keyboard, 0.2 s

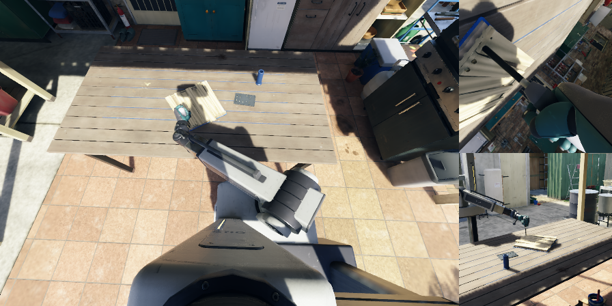R -230 731 568, 49 10 87, -87 17 47, 0, tips 36 65 101, 19 31 73, 6 29 74, -8 26 69, -20 27 70. Base. Camera 884, 0 93 36, 100 0 0

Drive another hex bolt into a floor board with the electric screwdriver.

> d1 f1 w1 middle 0 1 0
